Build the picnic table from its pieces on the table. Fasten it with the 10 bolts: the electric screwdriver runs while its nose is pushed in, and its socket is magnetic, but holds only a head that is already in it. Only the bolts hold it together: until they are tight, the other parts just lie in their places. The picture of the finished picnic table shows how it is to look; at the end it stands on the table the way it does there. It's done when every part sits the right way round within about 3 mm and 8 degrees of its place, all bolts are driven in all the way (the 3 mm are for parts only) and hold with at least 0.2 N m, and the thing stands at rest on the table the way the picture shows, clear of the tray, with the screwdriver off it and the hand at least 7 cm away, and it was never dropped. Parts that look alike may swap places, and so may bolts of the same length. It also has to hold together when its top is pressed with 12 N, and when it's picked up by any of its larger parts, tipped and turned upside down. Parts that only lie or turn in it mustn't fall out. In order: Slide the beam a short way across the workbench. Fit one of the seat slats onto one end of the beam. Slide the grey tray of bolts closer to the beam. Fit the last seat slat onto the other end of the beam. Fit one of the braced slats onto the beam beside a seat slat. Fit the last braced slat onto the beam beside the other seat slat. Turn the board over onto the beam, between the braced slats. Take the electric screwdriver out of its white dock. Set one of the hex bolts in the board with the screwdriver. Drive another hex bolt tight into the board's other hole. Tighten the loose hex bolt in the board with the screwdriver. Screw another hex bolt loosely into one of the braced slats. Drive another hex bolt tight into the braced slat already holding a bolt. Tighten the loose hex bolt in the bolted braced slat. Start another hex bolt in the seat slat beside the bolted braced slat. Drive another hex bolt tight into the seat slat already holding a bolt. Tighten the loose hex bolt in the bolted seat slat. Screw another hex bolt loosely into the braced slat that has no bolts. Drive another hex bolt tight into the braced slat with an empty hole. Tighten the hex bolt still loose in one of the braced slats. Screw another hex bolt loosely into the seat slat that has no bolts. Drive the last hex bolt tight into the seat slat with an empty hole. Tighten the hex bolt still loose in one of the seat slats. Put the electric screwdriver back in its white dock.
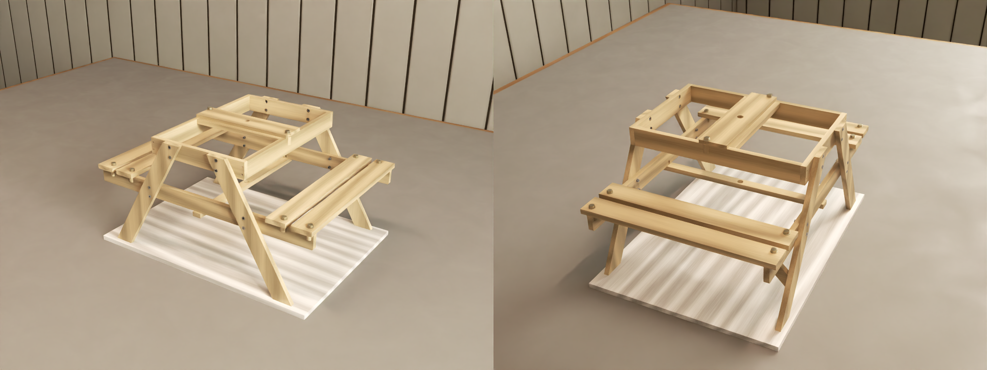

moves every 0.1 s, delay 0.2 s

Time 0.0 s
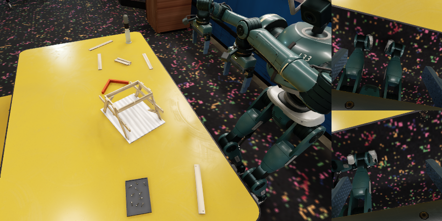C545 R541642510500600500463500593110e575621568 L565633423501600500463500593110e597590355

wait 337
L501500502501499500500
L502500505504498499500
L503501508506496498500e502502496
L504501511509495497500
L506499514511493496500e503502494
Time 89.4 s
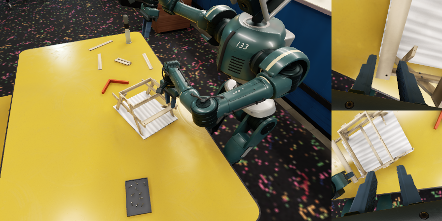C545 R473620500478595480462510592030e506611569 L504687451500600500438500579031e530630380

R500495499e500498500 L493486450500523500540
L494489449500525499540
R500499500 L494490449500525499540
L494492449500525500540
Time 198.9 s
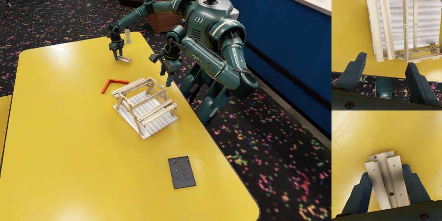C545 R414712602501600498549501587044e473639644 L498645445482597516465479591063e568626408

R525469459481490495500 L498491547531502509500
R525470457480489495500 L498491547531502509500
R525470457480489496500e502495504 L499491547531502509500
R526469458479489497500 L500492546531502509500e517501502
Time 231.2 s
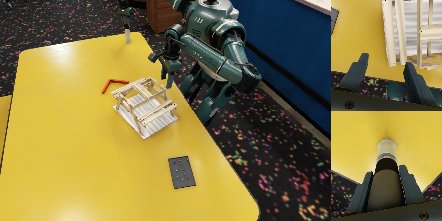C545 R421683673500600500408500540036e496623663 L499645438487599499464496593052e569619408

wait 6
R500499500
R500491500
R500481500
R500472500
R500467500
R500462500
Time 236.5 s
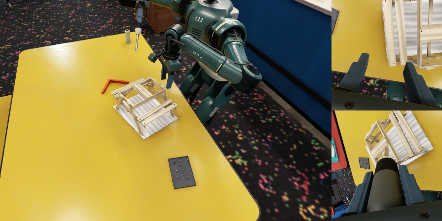C545 R462624537490571430475566571036e467622640 L499645438487599499464496593052e569618408

B500502500
B500505500
B500510500
B500514500
B500518500
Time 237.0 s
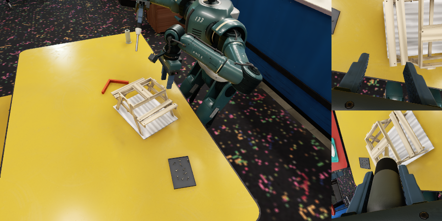C545 R463624536490571430475566571036e468622638 L499645436487599499463496593052e570618406

B500522500
B500526500
B500529500
B500531500
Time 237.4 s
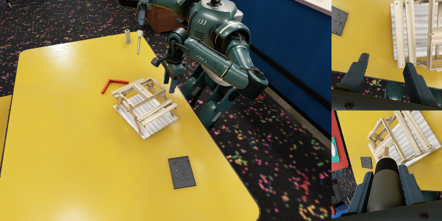C545 R466624527490571430475566571036e472622629 L503645428487599499463496593052e573618398

B500533500
B500535500
B500537501
B500537501
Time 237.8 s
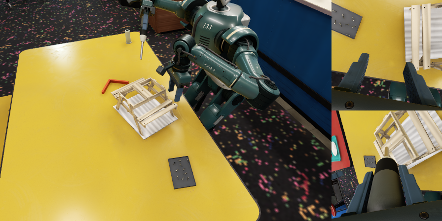C545 R471624515490571430475566571036e475622620 L507645416487599499464496593052e577618388

B500538500
B500538500
B500537500
B500536500
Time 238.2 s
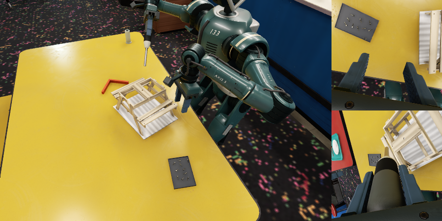C545 R477624500490571430475566571036e481622604 L513645401487599499463496593052e583618373

B500535500
B500533500
B500530500
B500528500
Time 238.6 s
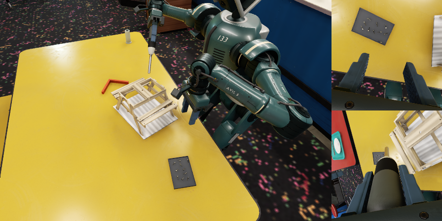C545 R483624485490571430475566571036e487622590 L519645386487599499463496593052e589618358

B500525500
B500521500
B500517500
B500513500
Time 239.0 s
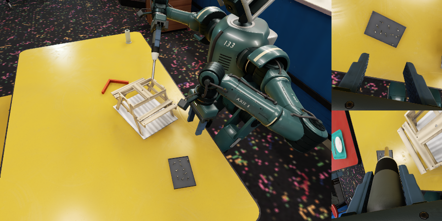C545 R487624474490571430475566571036e491622578 L523645375487599499463496593052e593618346

B500509500
B500505501
hold
hold
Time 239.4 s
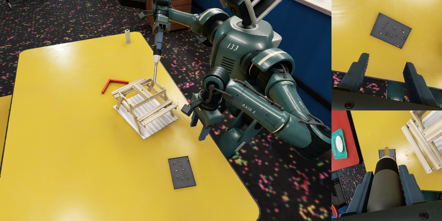C545 R489624469490571430475566571036e493622572 L525645370487599499463496593052e595618341

hold
hold
hold
hold
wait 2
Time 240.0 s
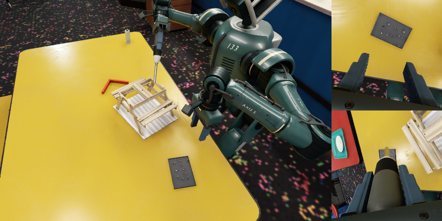C545 R489624469490571430475566571036e493622572 L525645370487599499463496593052e596618340

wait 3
R500499501 L500504501500500500540
R498498503 L501515504500499499540
R497497505 L501528507500498498540
L500540509500497497540
L501549511501497496533
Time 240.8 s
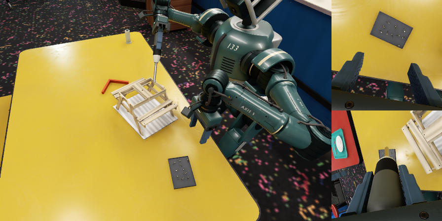C545 R488623470490571430475566571036e494622573 L525651372489599499462497592075e596620340

L501553512501497496500
L502553512500497496500
L502552512500497496500
L502549512500497496500e491513502
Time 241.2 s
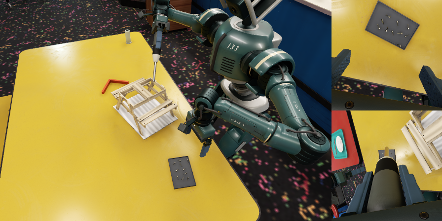C545 R488623471490571430475566571036e494622573 L526671376494600499458498591106e595624340

Re500500501 L502543511500497497500
L501535509500498498500e491510502
L500524505
L499513502500499500500
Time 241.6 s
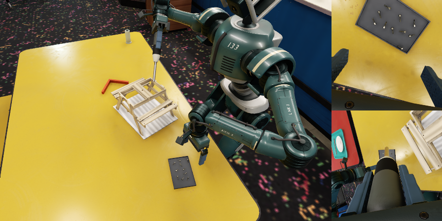C545 R488624471490571431475566571036e494622573 L526693381501600499454501589108e590632342

hold
hold
L500500500
hold
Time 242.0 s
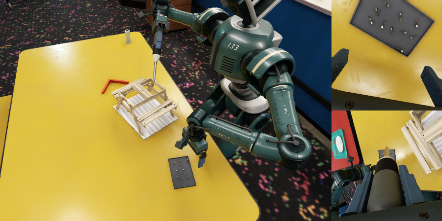C545 R488623471490571430475566571036e494621573 L526696382501600499453501588108e589633342

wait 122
L500500500500500499460
L499501500500505499460
L497502500500513500460
L495504499500520501460
L495505499500526500460
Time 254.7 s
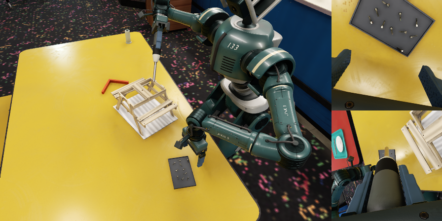C545 R488623471490571430475566571036e494621573 L526697382502600499456502590097e588633342

L495505499500531500460
L495505499500532500460
L494505500500532500460
L494505500500532500460
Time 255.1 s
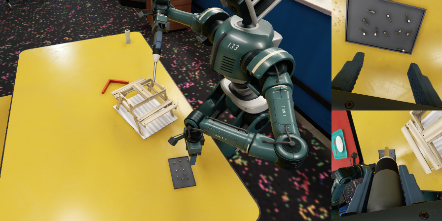C545 R488623471490571430475566571036e494621573 L523699381501600499498501600056e586634342

L494505499500532500467e493498500
L494506499500533500500
L494505499500533500500
L495505499500532500500
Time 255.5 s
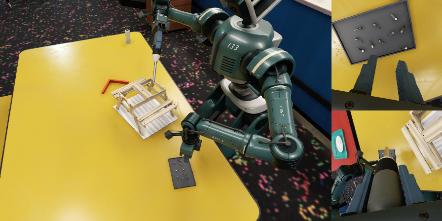C545 R488623471490571430475566571036e494622573 L521701381501600498539501592025e584634343

L495506499500532500500
L494506499500533500500
L494505499500533500500
L495505499500532500500
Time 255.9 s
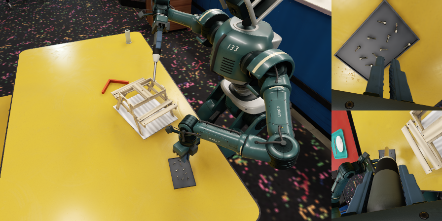C545 R488623471490571430475566571036e494622573 L518704380500600498582501558009e581635343

L495505499500532500500e495498501
L495505499500532500500
L494505499500532501500
L494506499500533500500
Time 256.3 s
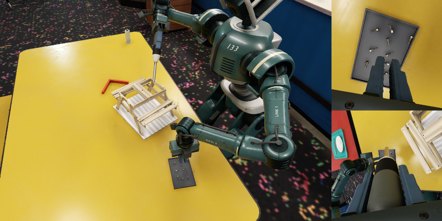C545 R488623471490571430475566571036e494622573 L515706379500600498599501513009e578635344

L495505499500532500500
L495505499500531500500
L495504499500528500500
L496504499500523500500
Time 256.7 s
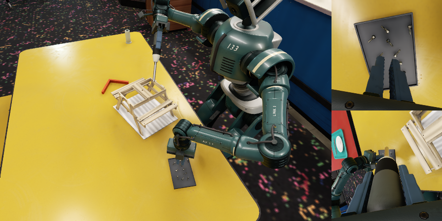C545 R488623471490571430475566571036e494622573 L513708379499600499596501471009e577635344

L497503499500517500500e497497501
L498502500500513500500
L498501500500508501500
L500501500
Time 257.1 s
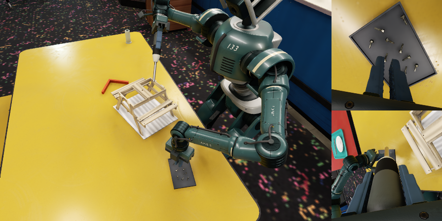C545 R488623471490571430475566571036e494622573 L511710379499600499579500439009e575635345

hold
L500499500500500500500
hold
L500500500
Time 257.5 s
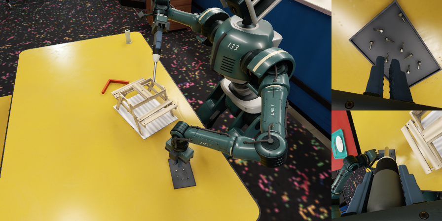C545 R488623471490571430475566571036e494621573 L511710379498600499575501434009e575635345

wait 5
L500504500
L501512499
L501517499
L500517499
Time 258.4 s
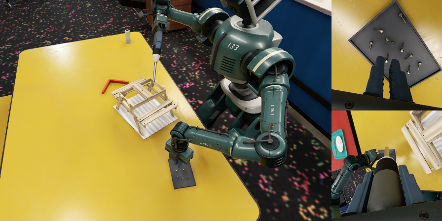C545 R488623471490571430475566571036e494621573 L511712378498600499575501434009e575636345

L500514500
L500509500
L500506500
L501504500
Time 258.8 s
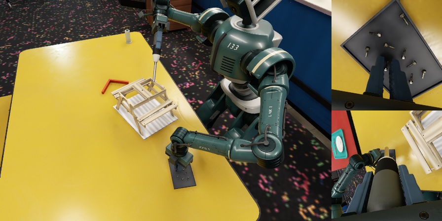C545 R488623471490571430475566571036e494621573 L511718378498600499575501434009e574639346

L501503500
hold
hold
hold
hold
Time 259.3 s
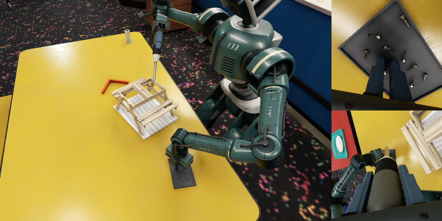C545 R488623471490571430475566571036e494621573 L511720378498600499575501434009e574639346

hold
L500501500500500500491
hold
hold
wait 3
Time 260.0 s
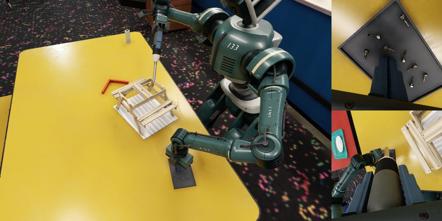C545 R488623471490571430475566571036e494621573 L511720378498600499575501434001e574639346

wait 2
L500496500500499500500
L500485500501496500500
L500476500502490500500
L500476501503480499500
L499480501504472498500
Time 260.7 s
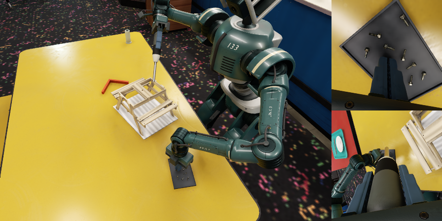C545 R488623471490571430475566571036e494621573 L511715378498600500578502437001e575637345

L499483501505468497500e502493498
L500484501505467496500
L500485501505468496500
L499484501505468496500
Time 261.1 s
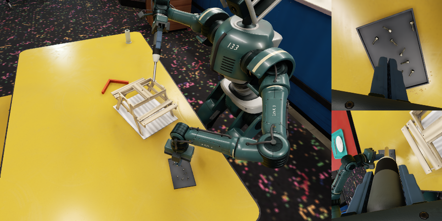C545 R488623471490571430475566571036e494621573 L511707379500600506597502475001e577635344

L500484501505468495500
L500484502505468494500
L499485502505468493500
L499485501504468493500e500494499
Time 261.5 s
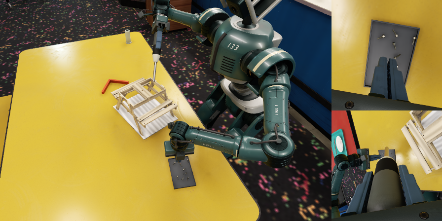C545 R488623471490571430475566571036e494621573 L511700379502599514597495523001e579633344

L500484501504468492500
L500484501504468491500
L499484501504469491500
L499484501504469491500
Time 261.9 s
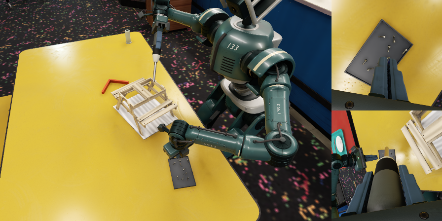C545 R488623471490571430475566571036e494622573 L511694380503598521578484560001e579632343

L500483501504469490500
L500484501504469489500
L499484501504469488500e500492499
L499484501503469487500
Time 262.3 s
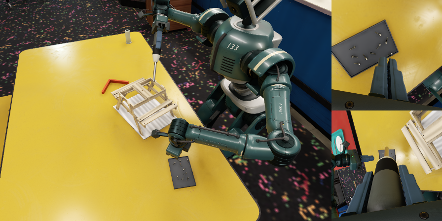C545 R488623471490571430475566571036e494622573 L511687380505596529540471587001e580630343

L500483501503470487500
L500483501503471487500
L499484500503470486500
L499484501503470485500
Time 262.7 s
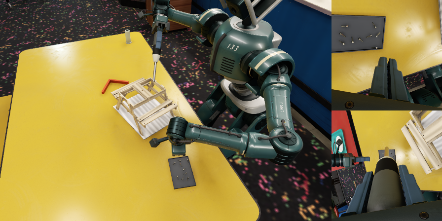C545 R488623471490571430475566571036e494622573 L511680381507593537491464593001e580627342

L500484501503471485500
L500484500503472485500
L500484500503472484500e500492500
Re501500501 L500484500503472483500
